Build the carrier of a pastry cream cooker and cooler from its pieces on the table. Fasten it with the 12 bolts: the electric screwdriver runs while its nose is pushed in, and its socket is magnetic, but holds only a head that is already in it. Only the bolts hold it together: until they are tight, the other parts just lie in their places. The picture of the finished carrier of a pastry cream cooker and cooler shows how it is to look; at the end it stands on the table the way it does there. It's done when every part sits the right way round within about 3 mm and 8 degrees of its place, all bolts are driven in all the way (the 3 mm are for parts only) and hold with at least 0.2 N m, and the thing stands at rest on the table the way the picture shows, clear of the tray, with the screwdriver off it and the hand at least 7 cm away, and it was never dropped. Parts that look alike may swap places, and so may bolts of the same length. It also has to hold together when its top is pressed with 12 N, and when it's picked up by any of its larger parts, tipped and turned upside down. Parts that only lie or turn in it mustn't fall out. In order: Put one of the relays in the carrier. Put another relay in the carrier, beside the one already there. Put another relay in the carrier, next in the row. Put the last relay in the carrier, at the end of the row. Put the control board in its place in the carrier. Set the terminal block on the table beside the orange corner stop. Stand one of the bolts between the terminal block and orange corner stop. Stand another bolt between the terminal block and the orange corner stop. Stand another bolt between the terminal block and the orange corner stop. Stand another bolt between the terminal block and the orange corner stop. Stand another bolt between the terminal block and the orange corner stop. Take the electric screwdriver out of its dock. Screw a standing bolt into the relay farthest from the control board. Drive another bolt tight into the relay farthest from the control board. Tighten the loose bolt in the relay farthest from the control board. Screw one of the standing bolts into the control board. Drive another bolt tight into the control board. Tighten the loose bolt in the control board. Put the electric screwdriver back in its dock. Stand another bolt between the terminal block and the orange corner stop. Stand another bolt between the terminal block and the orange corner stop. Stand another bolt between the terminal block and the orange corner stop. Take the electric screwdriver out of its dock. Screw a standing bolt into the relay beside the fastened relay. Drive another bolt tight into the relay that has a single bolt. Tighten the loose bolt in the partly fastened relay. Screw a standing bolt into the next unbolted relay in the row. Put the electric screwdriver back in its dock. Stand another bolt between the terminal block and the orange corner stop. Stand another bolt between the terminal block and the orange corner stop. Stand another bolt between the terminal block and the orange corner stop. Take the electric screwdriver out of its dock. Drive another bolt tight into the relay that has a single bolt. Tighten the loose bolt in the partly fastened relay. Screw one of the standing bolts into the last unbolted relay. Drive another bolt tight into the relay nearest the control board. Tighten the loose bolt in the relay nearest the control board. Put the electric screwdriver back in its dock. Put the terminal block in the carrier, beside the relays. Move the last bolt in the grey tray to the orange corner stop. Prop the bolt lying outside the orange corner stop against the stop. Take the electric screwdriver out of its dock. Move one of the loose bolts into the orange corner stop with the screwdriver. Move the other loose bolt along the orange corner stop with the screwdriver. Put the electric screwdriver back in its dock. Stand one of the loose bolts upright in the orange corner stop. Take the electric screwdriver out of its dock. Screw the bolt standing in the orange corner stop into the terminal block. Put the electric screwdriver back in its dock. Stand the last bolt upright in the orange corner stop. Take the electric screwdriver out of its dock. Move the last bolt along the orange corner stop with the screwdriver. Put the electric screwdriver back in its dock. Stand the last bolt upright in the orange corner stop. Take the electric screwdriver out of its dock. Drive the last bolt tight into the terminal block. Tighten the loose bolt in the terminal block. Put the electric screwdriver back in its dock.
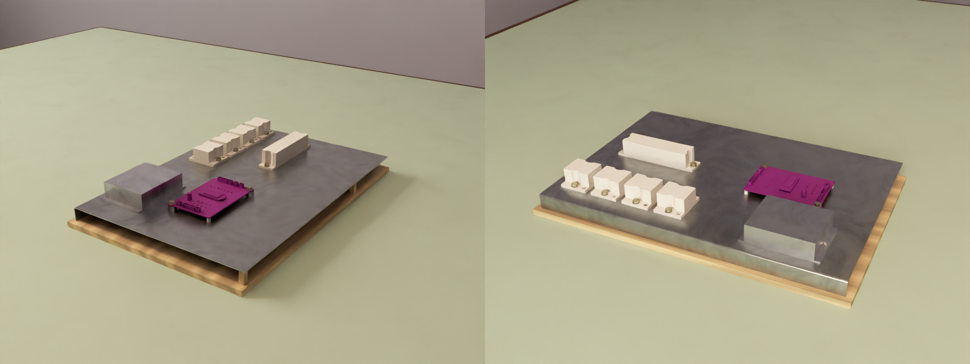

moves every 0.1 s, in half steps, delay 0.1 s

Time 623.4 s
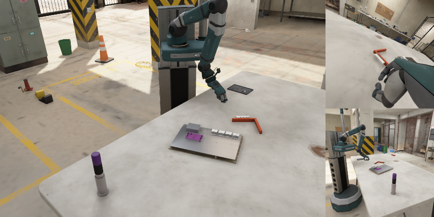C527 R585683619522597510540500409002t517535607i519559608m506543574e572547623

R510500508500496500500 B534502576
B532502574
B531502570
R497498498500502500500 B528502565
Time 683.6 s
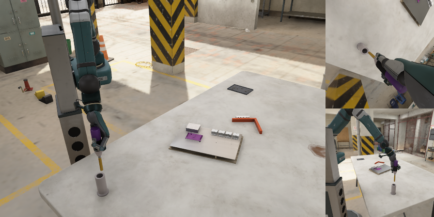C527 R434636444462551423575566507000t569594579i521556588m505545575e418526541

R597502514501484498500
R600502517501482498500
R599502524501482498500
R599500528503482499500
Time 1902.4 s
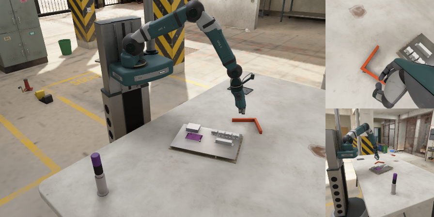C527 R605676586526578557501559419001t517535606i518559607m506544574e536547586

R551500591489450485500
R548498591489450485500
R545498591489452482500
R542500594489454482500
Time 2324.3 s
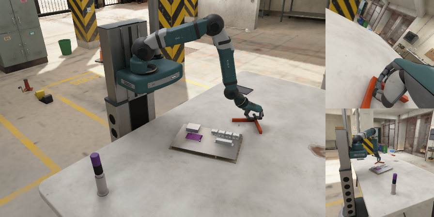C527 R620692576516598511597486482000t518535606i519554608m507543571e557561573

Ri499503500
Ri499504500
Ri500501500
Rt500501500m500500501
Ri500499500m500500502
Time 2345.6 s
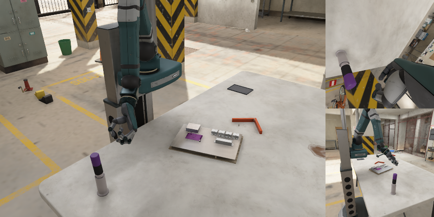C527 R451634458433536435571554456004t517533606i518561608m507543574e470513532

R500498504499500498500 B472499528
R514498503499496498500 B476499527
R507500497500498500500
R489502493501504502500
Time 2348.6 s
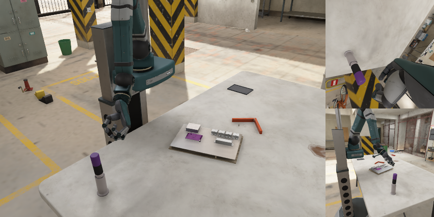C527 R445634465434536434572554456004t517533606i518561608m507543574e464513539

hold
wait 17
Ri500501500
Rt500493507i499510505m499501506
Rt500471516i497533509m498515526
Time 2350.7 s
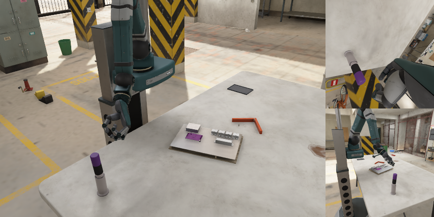C527 R445634465434536434572554456006t517532607i518563609m506543575e464513539

Rt498449512i498550506m496550540
Rt495441496i503555495m498573531
Rt498456486i505538490m499570510
Rt497477486i505521491m501542495
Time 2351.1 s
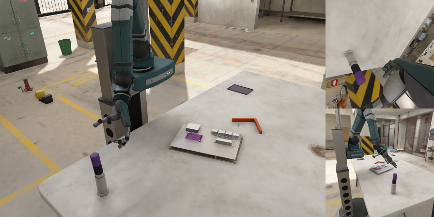C527 R445634465434536434572554456096t514472615i519622611m503609616e464513539

Rt501493493m501521493
Rt501497496m501509496
hold
hold
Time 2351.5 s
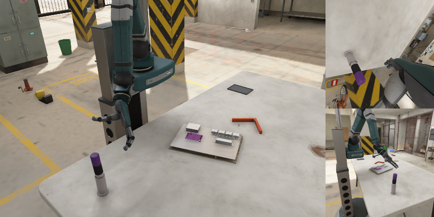C527 R445634465434536434572554456096t515464607i521630607m504629609e464513539

hold
R497508497500500502500
R490530490499498506500
R484554481500496510500
R480570476499494513500
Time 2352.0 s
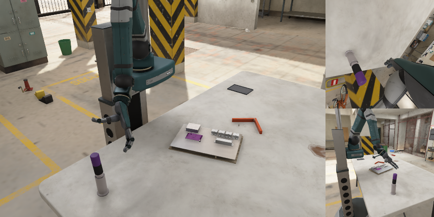C527 R444636464433534434571555457096t515463606i521630607m504630608e463516536

R481568478498494511500
R484554485500496508500
R490534492499498506500
R497516497
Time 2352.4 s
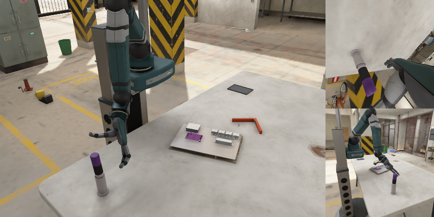C527 R440651459433529431568561459096t515463606i521630607m504630608e459529520

hold
hold
hold
hold
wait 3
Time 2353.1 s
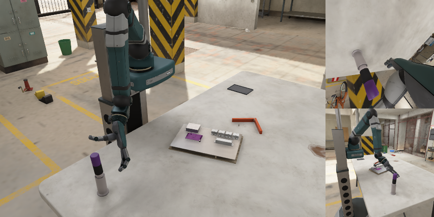C527 R440652458433528431568561459096t515463606i521630607m504630608e459530520

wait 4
R500500498
R485504489500502500500
R466512477500506500500
R454518469500508500500
R450520466500508500500
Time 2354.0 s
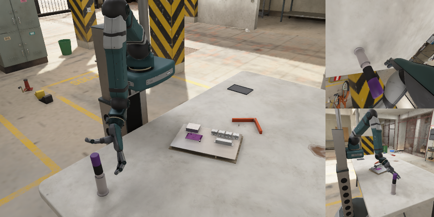C527 R433654454430528434566562457096t515463606i521630607m504630608e456533518

R454518469500508500500
R462514474500506500500
R473510481500504500500
R481506488500504500500
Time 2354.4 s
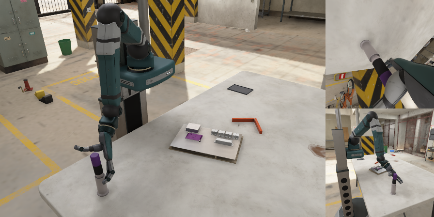C527 R425658448427527437563562453096t515463606i521630607m504630608e452537515

R485504489
R487504488500502500500
R492504491
hold
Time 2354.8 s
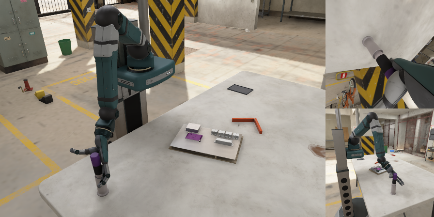C527 R422659446426528438563562453096t515463606i521630607m504630608e450539515

hold
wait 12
Rt509509507i501494503m500498501
Rt542535512i501477506m500487504
Rt563570502i502461502m500475506
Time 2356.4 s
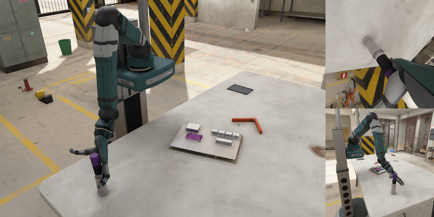C527 R422659446426527438563562452096t517464607i521629608m504630608e450539515

Rt554599480i501459495m500466505
Rt519599463m500468500
Rt493569468
Rt484533485i500496498m500488497
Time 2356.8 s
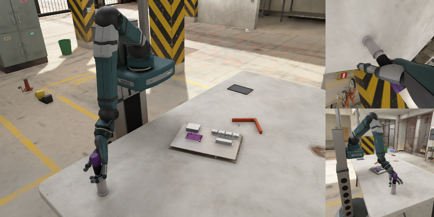C527 R422659446426527438563562452017t585558597i523584607m505596614e450539515

R500500500t484519492
Rt482519493
Rt480519493i501499499
R504500499t478519494
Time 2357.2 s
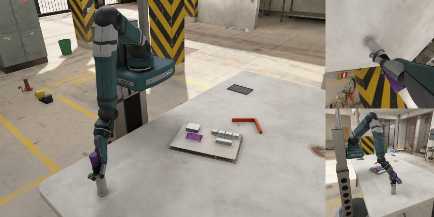C527 R422658446427527438562563454000t581580585i523580605m505584611e450539515

R504502499501504496500t474520493
R504502499507504492500t472521492
R506502499512504491500t471522492
R506502499516504490500t469522491i500500501
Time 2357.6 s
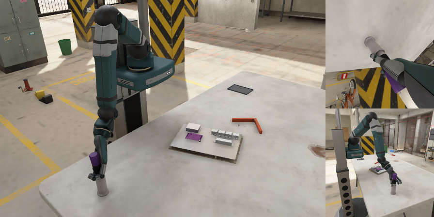C527 R422659446427530438563565457000t578582586i523580604m505584611e450538516

R508502500516504490500t469522490
R510504500516504490500t470521489
R508504500514504491500t470520487
R511502502509504492500t468520487i501499500
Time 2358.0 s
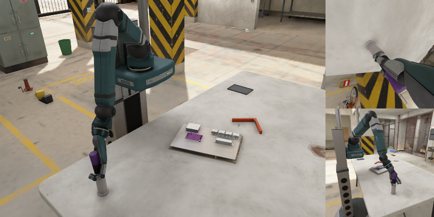C527 R422660446428539442565568466000t571587585i522581605m505584611e451536517

R515500501505504493500t482515491m500486492
R516500499t491509495
R518502498504504491500t493507496m500486492
R520504498506504490500m500488490
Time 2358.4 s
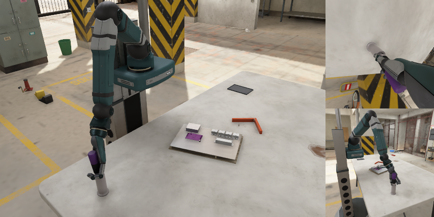C527 R421660447428542444565569468000t572589583i523581605m505572604e451535517

R518506496505504493500m500489490
R513506495503504493500m500491489
R509506496503504495500m500493489
R507506496503504495500t493505499m501494489
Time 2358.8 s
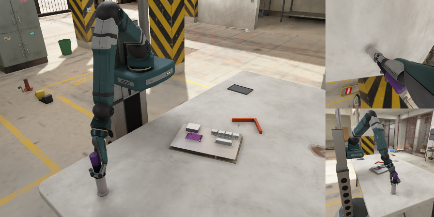C527 R423661447429547447567567470000t572590581i523580605m505559592e451535517

R505506495503504495500m500493488
R501506496m500493488
R500504500500504498500i499494495m500500499
R500504500i499493495m500500499
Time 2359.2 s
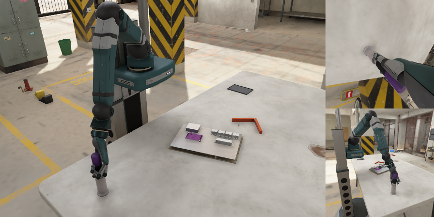C527 R424662447430550449568567471000t573589581i523580605m505552580e452535517

Ri499492495m500500498
Ri500493496m500499497
Ri500492495m500499496
Ri500492495m500499496
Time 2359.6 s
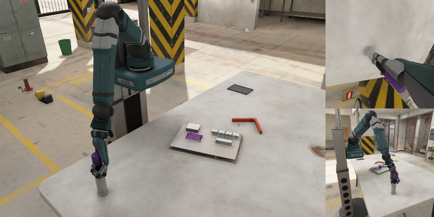C527 R424662447430551450569567471000t573589582i523570598m505552579e452535517

Ri500493495m500499495
Rm500499495
Ri500496496m500499495
Ri500496496m500499495
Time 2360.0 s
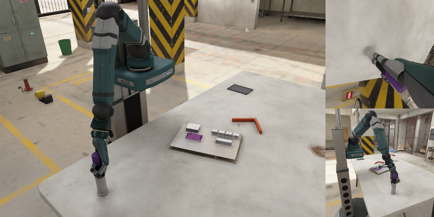C527 R424662447430551450569567472000t573589582i523563593m505551577e452535517

Ri500496496
Ri500496496m500499495
R498500500i500496496
R498496502i500496496m500499495
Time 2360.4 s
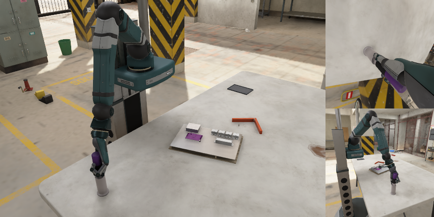C527 R424662447430551450569567471000t573589582i522561591m505550576e452535517

R498490502i500496496
R498482502i500496496m500499495
R498474502i500496496
R500470500m500499495
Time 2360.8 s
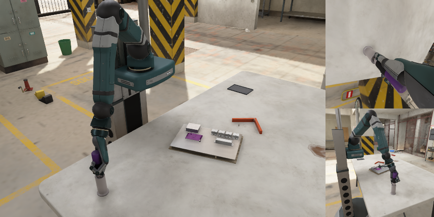C527 R424660447429550450568567470000t572591580i523560590m505548575e452534518

R502466500
R502460502i500496496
R500454502m500500494
R500452500
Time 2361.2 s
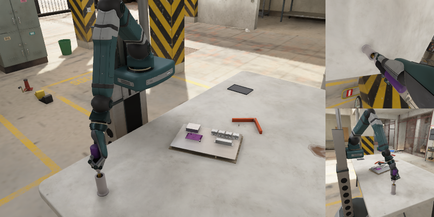C527 R424653447429550450568566470000t573591580i523559590m505548575e453529522

R502450498m500500494
R502450500i499496496
R502452502
R502456502m500500494
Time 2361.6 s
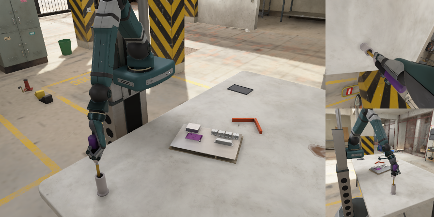C527 R424641447429550450568566470000t573591579i522558589m505547575e455521530

R502468500i500497496
R502484500i500497496m500500494
hold
Ri501497496
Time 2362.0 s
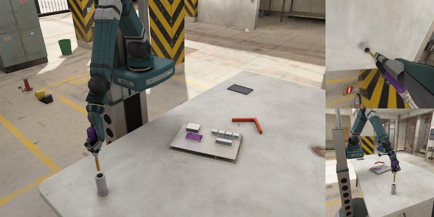C527 R424635447429550450568566470000t570593579i521557588m505546575e456519533

Rm500500494
Ri501497496
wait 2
Ri501497496
hold
R502498502502500500500
hold
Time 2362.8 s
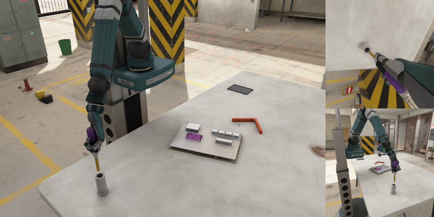C527 R424635447429550450568566470000t570593579i521556588m505546574e456519533

R502498500
hold
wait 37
E509501
E530504
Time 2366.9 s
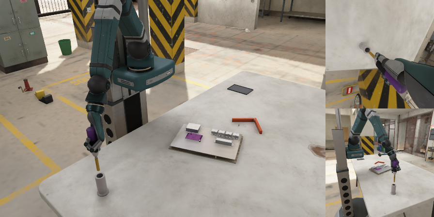C527 R424635447429550450568566470000t570593579i521556588m505546574e456519532

E560507
E592511
E620514
E640516
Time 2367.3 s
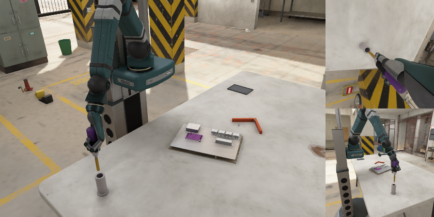C527 R424635447429550450568566470000t570593579i521556588m505546574e456519532

E653517
E656518
E649517
E633515
